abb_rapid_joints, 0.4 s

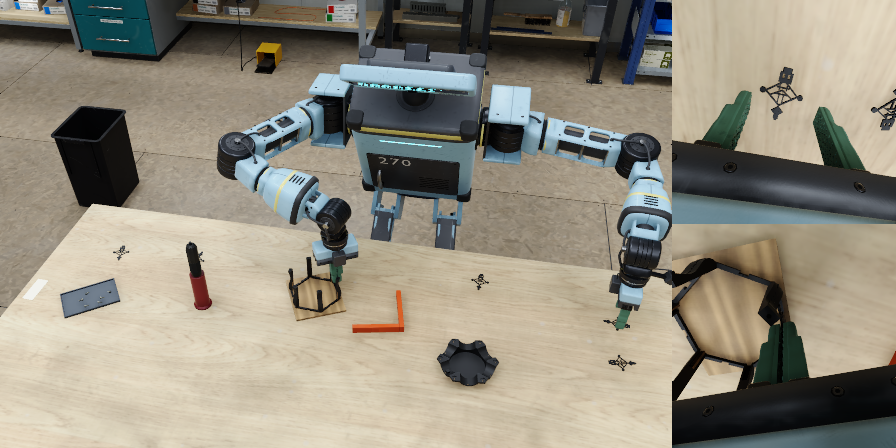R joints 125 38 -107 114 88 -75 47, 453 -149 819, 0 1 -100, -49 87 0, 2. L joints 104 86 -86 92 -92 77 -89, 425 578 800, 0 -1 -100, 100 -9 0, 63. Torso joints 359. Base. Camera 1745 185 2098, -75 -19 -64, -23 97 -3
T_ROB_R: MoveAbsJ [125.2,37.5,-107.1,114.1,87.6,-75.2,46.8], vmax, fine, tool0;
T_ROB_R: g_MoveTo 1.8;
T_ROB_L: MoveAbsJ [103.9,85.9,-86.3,91.9,-91.6,77.2,-89.4], vmax, fine, tool0;
T_ROB_L: g_MoveTo 62.5;
Set_torso [359.2];
Set_base [0.0,0.0,0.0];

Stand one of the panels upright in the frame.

T_ROB_R: MoveAbsJ [125.1,37.1,-107.3,113.7,87.3,-75.4,46.8], vmax, fine, tool0;
T_ROB_R: g_MoveTo 15.8;
